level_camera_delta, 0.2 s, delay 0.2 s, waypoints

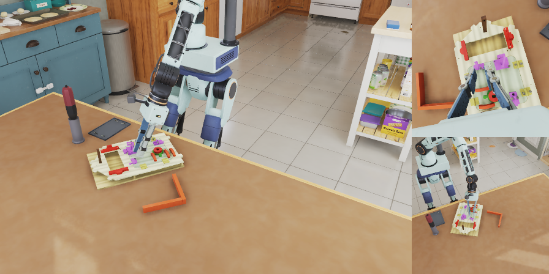R -228 705 1016, -38 91 -19, -42 2 91, 24. Base. Camera 773, 0 54 84, 100 0 0

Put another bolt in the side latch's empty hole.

R500495500499500500500 B500500500
